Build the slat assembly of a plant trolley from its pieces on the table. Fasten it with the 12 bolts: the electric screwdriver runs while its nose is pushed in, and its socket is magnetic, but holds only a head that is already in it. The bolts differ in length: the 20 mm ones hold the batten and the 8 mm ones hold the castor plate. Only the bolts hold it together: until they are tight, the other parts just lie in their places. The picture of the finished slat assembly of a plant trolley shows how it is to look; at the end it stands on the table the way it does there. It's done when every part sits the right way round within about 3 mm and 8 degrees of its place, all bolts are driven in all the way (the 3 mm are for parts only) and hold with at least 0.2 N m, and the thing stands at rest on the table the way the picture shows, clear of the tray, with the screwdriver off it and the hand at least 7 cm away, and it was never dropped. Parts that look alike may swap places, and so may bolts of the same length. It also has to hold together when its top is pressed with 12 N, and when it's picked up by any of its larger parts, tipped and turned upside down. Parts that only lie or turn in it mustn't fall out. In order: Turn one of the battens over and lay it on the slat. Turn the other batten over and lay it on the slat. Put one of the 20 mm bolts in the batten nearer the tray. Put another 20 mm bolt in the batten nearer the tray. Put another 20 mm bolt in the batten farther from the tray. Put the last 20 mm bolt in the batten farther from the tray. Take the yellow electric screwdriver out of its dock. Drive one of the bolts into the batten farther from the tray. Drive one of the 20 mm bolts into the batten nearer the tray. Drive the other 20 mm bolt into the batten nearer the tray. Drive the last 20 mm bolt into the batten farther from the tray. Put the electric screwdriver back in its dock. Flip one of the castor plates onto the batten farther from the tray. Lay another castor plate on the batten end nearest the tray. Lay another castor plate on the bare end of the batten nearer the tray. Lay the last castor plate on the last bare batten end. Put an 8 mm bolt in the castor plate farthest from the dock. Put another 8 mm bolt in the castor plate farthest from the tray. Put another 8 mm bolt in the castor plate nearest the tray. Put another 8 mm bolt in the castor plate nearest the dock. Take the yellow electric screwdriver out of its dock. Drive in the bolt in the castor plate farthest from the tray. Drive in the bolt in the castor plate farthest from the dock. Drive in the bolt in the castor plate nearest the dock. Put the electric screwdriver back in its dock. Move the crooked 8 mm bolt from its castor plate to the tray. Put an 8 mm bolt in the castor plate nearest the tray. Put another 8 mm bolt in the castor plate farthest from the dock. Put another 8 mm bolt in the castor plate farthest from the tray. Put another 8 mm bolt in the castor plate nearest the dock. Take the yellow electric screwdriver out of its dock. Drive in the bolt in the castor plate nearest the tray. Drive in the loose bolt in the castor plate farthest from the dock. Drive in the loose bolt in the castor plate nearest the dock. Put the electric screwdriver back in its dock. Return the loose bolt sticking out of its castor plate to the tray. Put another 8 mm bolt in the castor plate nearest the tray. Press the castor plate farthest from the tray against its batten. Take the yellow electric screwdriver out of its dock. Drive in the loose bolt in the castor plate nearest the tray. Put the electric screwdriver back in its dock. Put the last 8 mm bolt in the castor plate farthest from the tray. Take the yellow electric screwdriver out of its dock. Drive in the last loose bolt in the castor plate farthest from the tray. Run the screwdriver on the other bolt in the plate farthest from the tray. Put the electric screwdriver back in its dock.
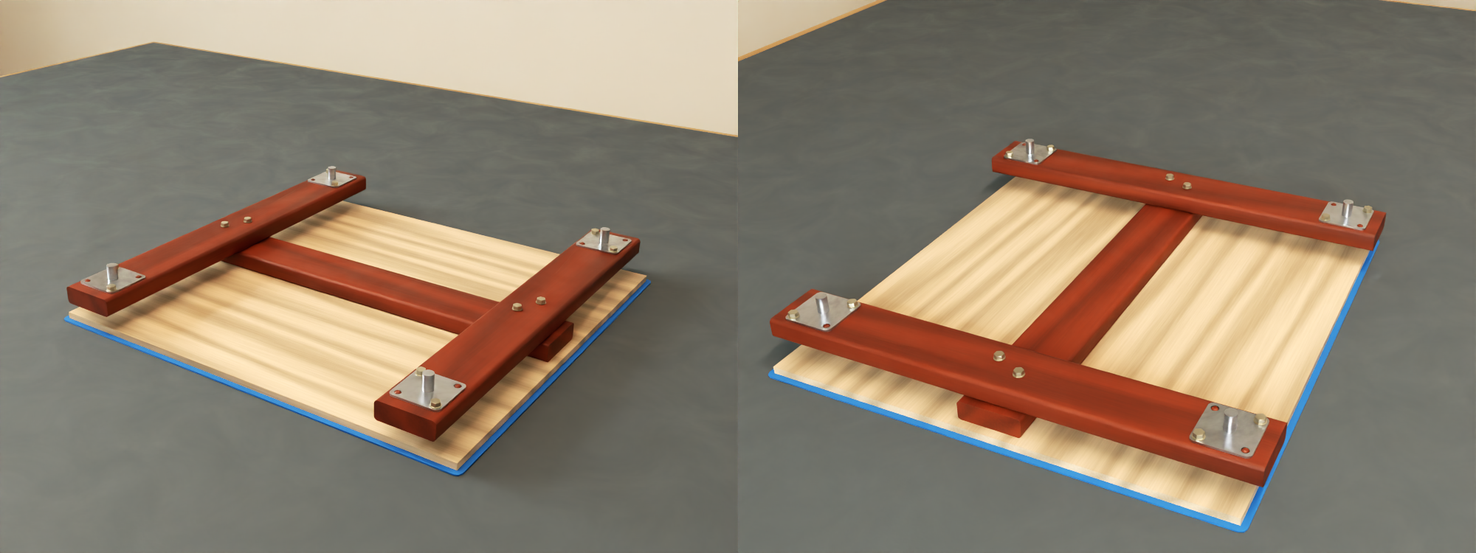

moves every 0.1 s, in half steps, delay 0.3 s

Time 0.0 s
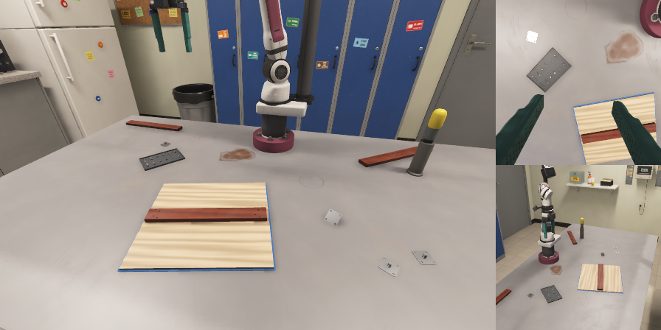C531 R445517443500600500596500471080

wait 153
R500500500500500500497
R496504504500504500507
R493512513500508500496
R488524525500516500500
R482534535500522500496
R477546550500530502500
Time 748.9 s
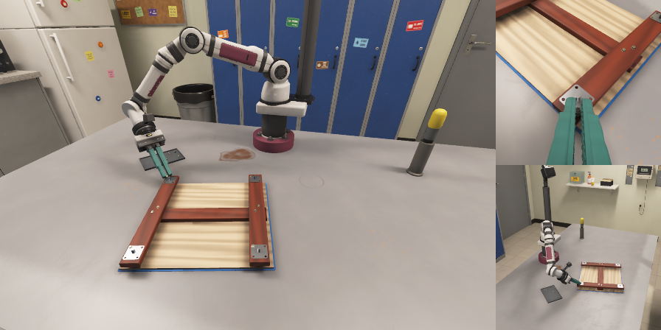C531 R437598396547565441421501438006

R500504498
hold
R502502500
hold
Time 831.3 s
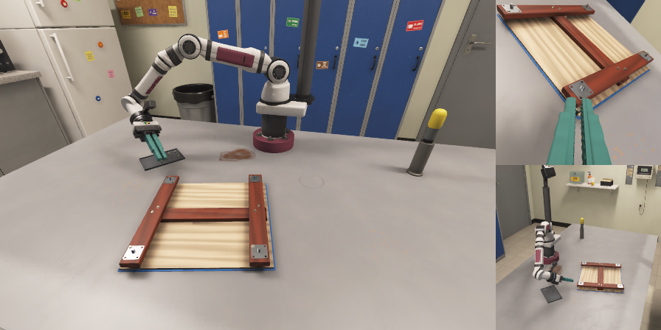C531 R431589407550551430429479433006

R502518494507524483500
R502520494505516490500
R502518498
R502512498
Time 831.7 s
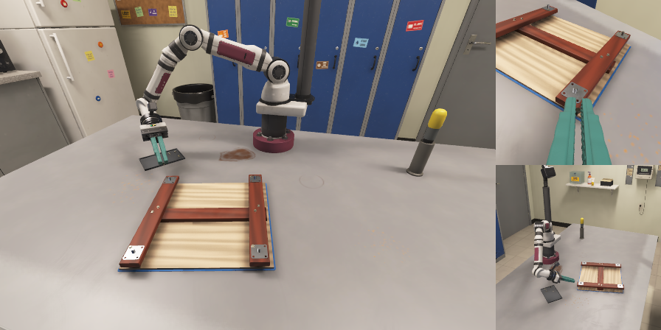C531 R432591404537549421410497456006

R500508500
R500504500
hold
hold
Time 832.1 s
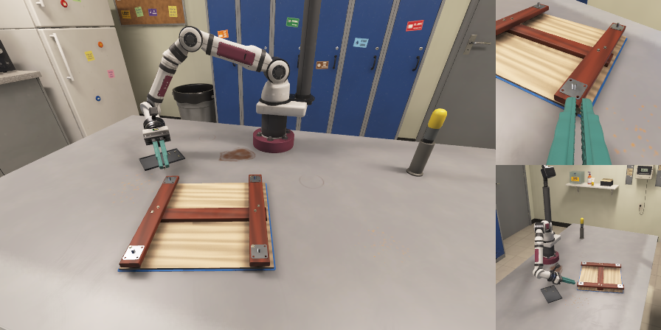C531 R433595404535549420408501460006

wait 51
R500496500
R500492502
R500488502498494504500
R500488502497488508500
R498486506493478513500
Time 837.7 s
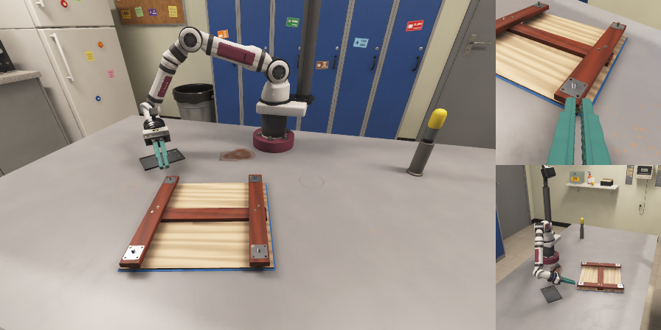C531 R433594404535549420408501460006

R497486510491470519500
R495492514490460523500
R493500519488452527500
R491504521486448531500
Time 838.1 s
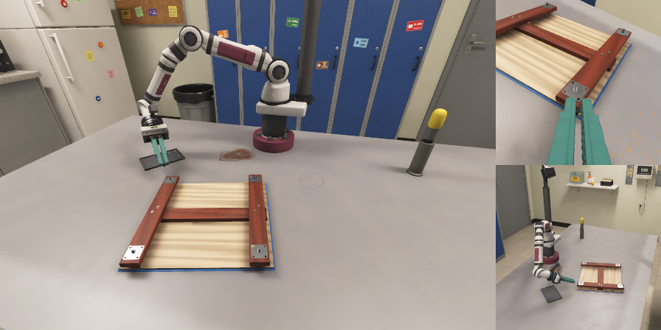C531 R432592405541549423414493450006

R489506521484448533500
R489508521486448533500
R489510521486446533500
R487510521486446533500
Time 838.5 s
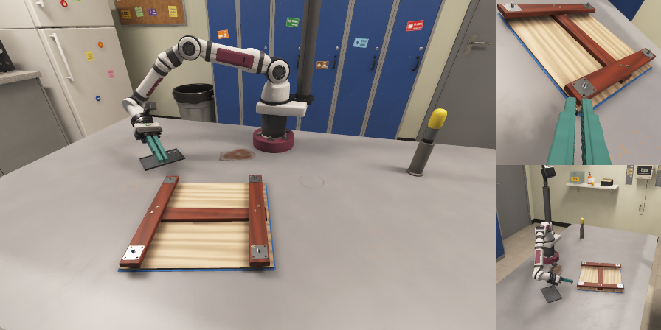C531 R431591409556553436441471425006

R487510519486446533500
R487510519486448533500
R485510521486448533500
R485508521486446533500
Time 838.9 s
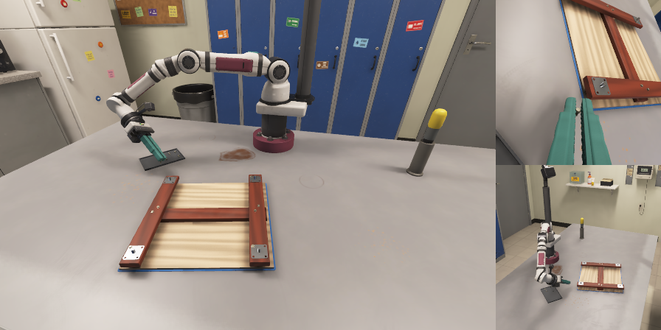C531 R428593413563560451477454414006

R486510523486446533500
R484510523486446533500
R481512521488446533500
R479514521488446533500
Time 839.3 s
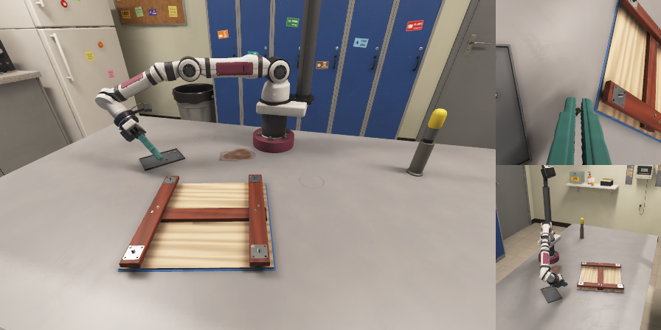C531 R425595418563572470524446419006

R479512521486446533500
R477510520486446533500
R477510518486446533500
R477510518486446533500
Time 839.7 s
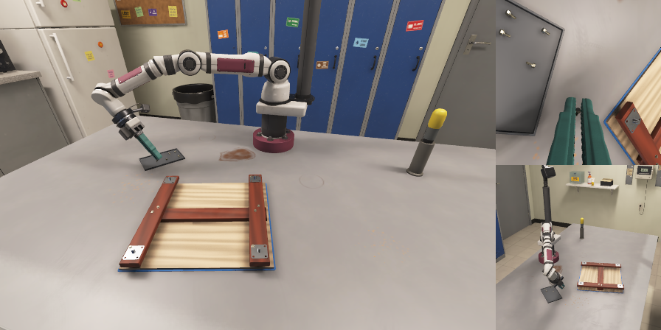C531 R422598422553584485565449443006

R479510517486446533500
R479510515486446535500
R477510514486448533500
R479512511488452531500
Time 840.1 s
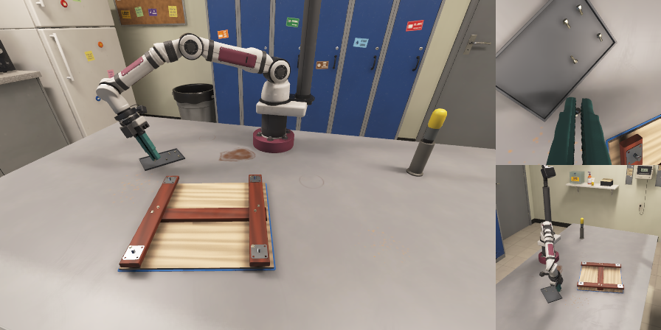C531 R417600427533594494593466485006

R482512507490458527500
R486512505491468521500
R492514505495478514500
R496514502497486510500
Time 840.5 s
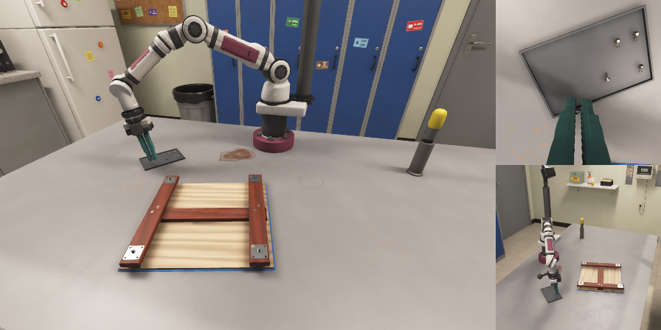C531 R412603430513599493597489524006

R498514502
R498510502
R500508500500500500500
hold
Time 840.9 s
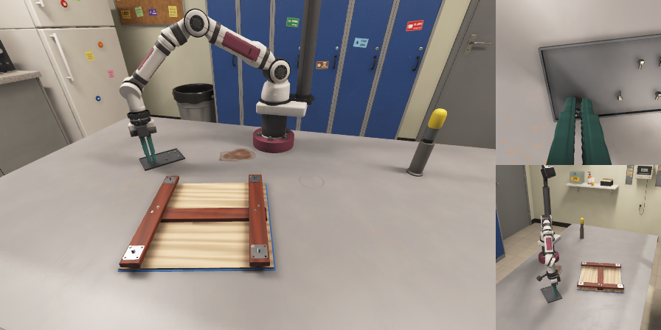C531 R411606430504600491592500539006

R500502500
hold
hold
hold
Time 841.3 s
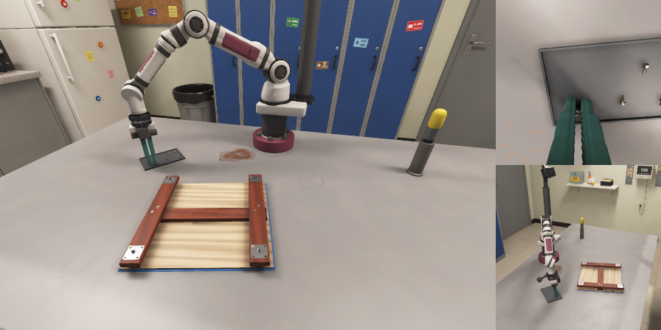C531 R411607430504599491592500539006

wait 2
R500502500500500500514
R500502500500500500504
hold
R500502500500504500500
R500502500500508500500
R500502500500514500500
R502502500500518500500
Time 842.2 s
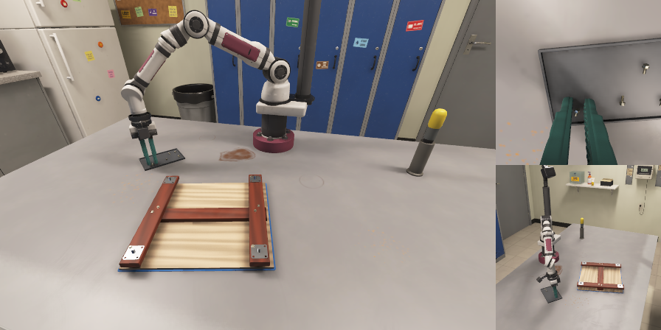C531 R411607430504599491592500538010

R504502500500518500500
R504502498500516500500
R502502498500510500500
hold
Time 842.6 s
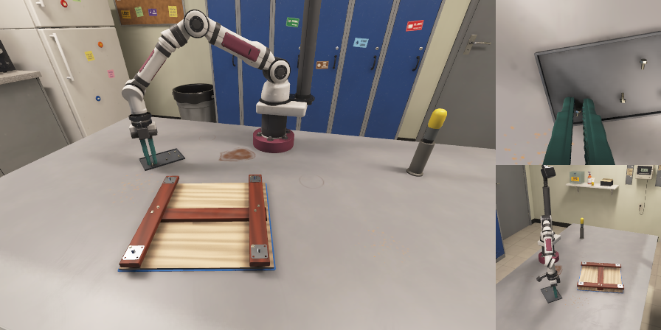C531 R411607430503600490596500528010

hold
R500502500500500500490
hold
hold
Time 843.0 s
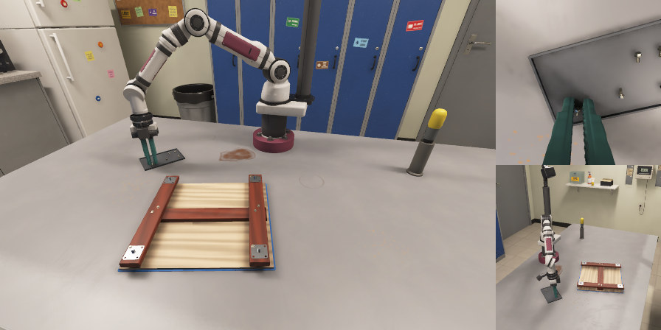C531 R411607430502600490597500522010

hold
hold
hold
hold
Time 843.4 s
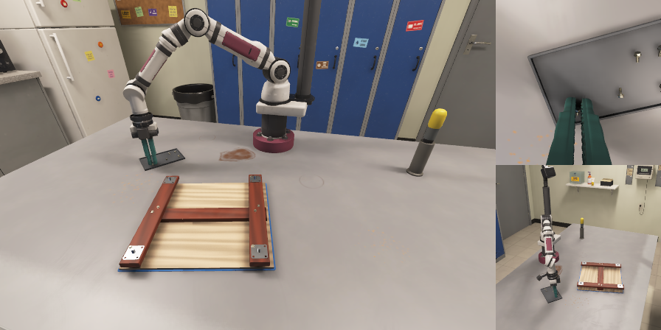C531 R411607430502600491597500522006

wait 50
R500500500
R500496500
R500490500
R502482498500504496500
R504476498501510492500
R508474493503518488500
R509476489505528482500
R513480489508538475500
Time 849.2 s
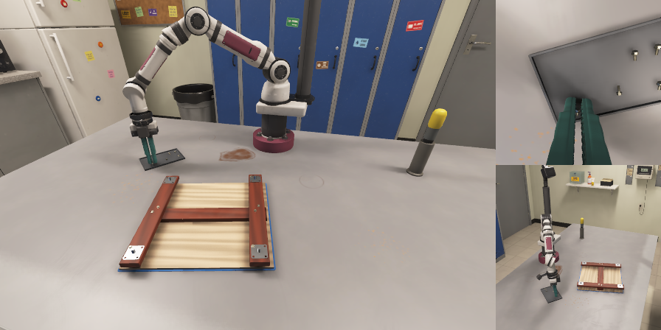C531 R411605430503599490598499520006

R517484489510546471500
R521488487510550469500
R525490484510552467500
R525490482512554465500
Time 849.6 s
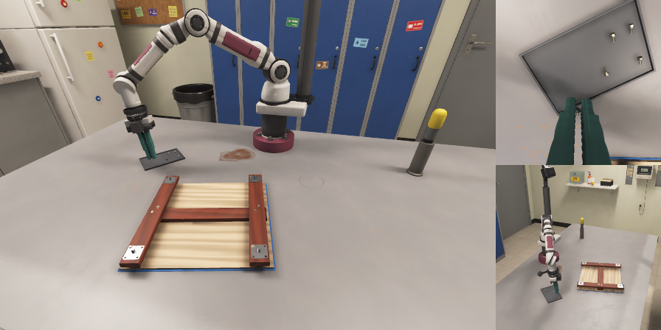C531 R414600428516598493599484497006

R523490482512554465500
R521490481510554465500
R521490479510554465500
R521490479510554465500
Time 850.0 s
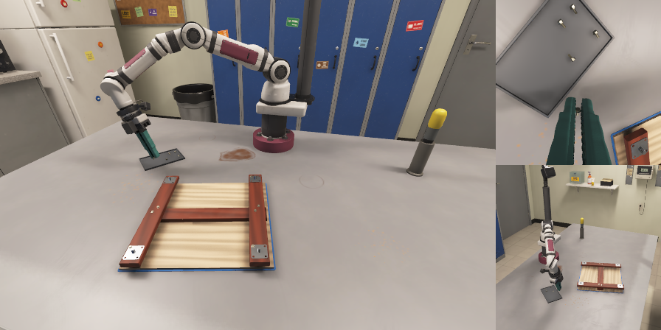C531 R419597425536593491583464458006

R519490481510554465500
R519492481510554465500
R519492481510554465500
R517490479510554467500
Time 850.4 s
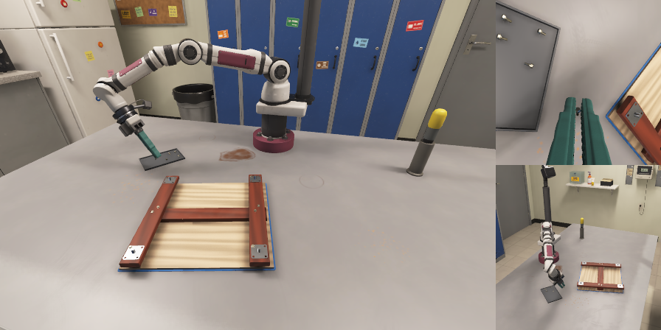C531 R423595420552583480549452427006

R516490477510554465500
R516490477510552465500
R516490477510552465500
R513490479512554467500
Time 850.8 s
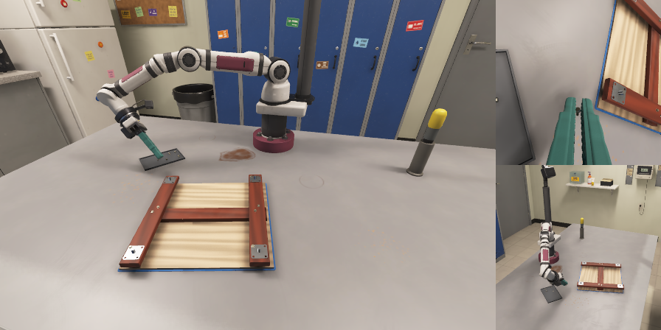C531 R426593416560571463503451413006

R511492479512554467500
R510492477510554467500
R508494477510554467500
R508496477512552467500
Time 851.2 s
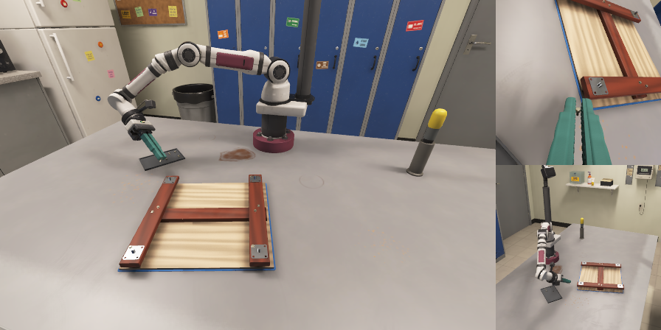C531 R429591412559560446463461416006

R509498479510548467500
R507504485508542471500
R505512492506534478500
R506518494505524486500
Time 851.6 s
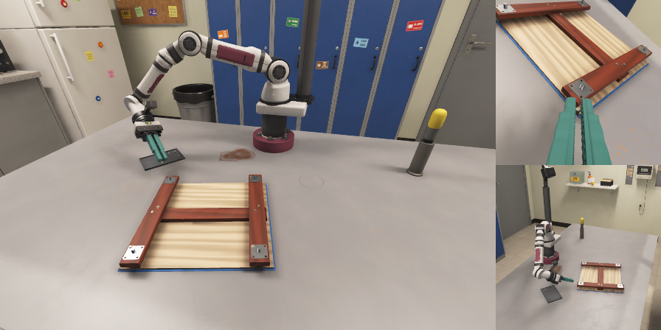C531 R432590406546551427422484439006

R504520496505514492500
R502518498504506496500
R500512500
R498506500
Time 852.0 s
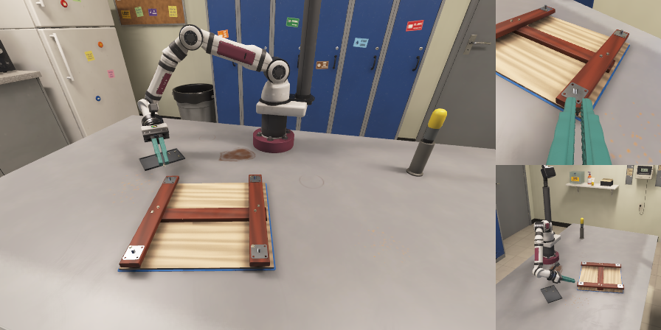C531 R433593404536548420409499459006

R498504500
R500502500
hold
hold
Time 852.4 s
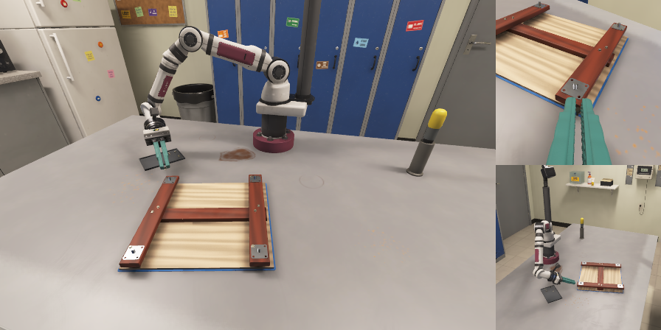C531 R433595404535549420408501460006

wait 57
R502500496
R503500492
R505500486
R509500479
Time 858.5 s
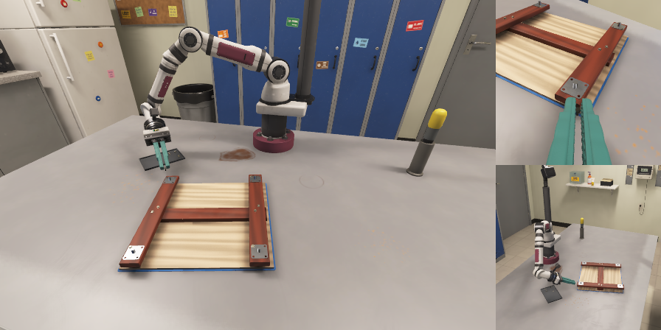C531 R433595404535549420408501460006

R510500477
R510502477
R509502481
R509502485
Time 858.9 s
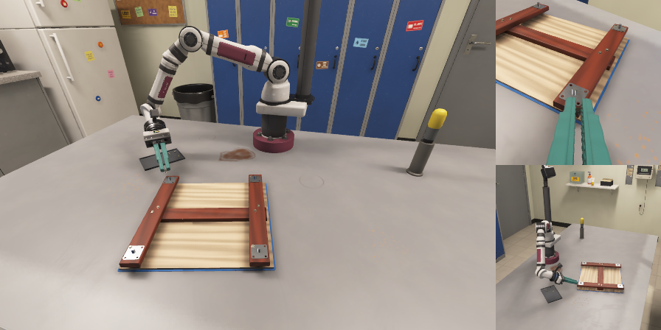C531 R435595400535549420408501460006

R505502490
hold
R500502498
R500504500
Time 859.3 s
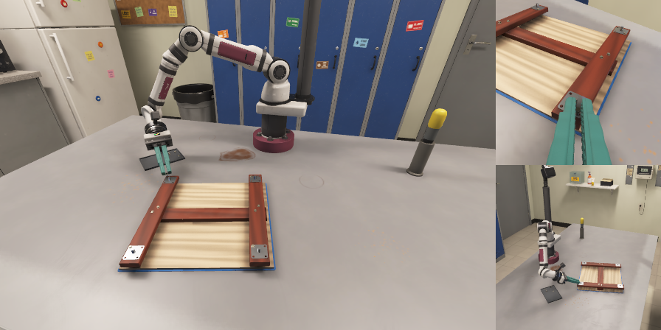C531 R436596396535549420408501460006

R500504500
R498504500
R498504498
R500504498
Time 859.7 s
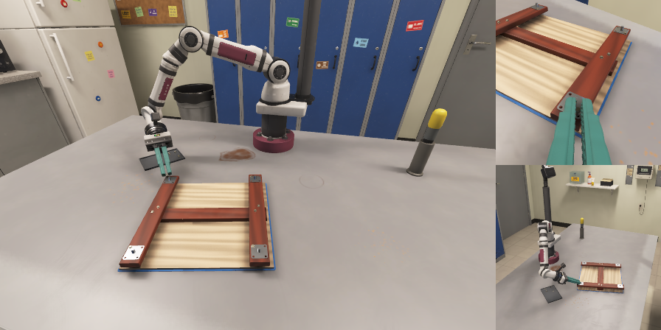C531 R436596396535549420408501460006

R500502500500502500500
hold
R500500500
hold
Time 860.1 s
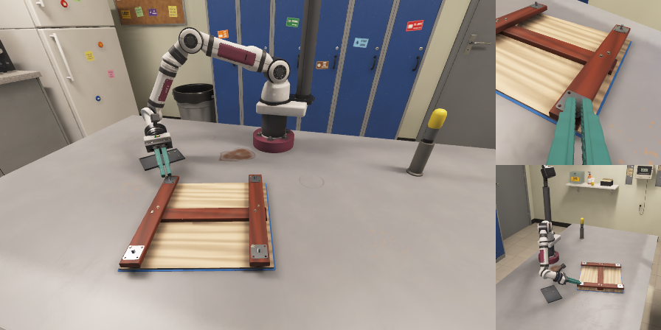C531 R436597396535549420408501460006

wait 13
R500502502
R500504502
R500504502
hold
hold
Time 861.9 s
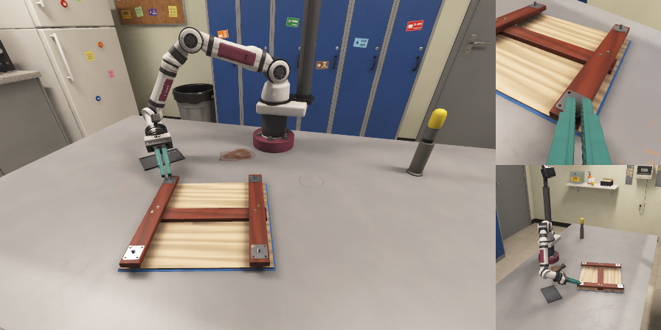C531 R436598396535549420408501461006

R500502500
hold
R500504500
R502504498
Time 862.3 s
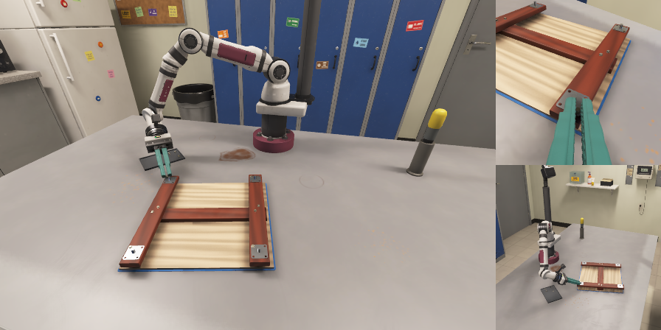C531 R436598396535548420408501461006

hold
hold
R502504500
hold
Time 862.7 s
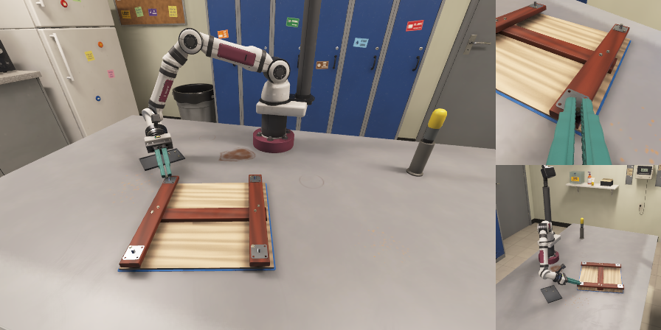C531 R436598396535549420408501461006

hold
R502502498
hold
hold
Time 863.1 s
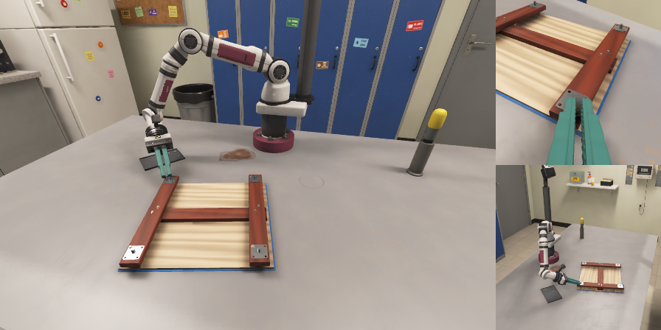C531 R436598396534548420408500461006

hold
hold
hold
R502502498496500498500
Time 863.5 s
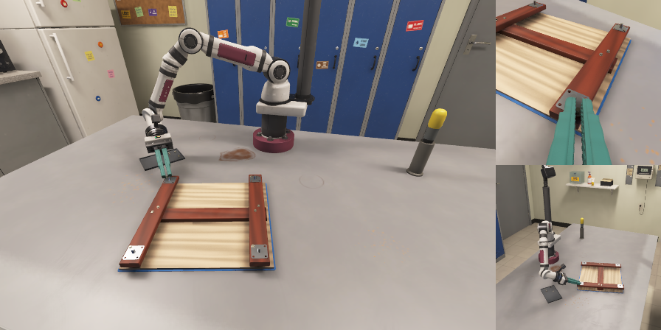C531 R436598396534549420408501461006

R502502498492500497500
R502502500488500495500
R502502502485500493500
R502502502487498493500
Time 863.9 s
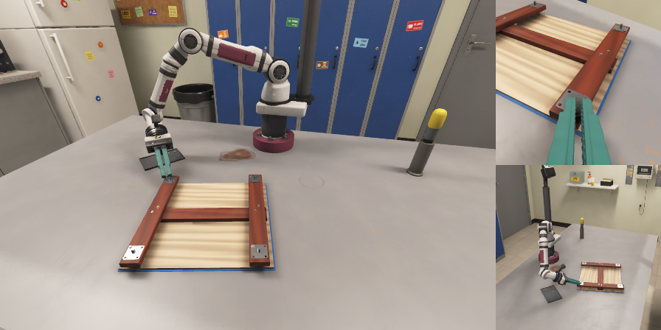C531 R436598396535548419408500461006

R502504500492498495500
R502504500
hold
hold
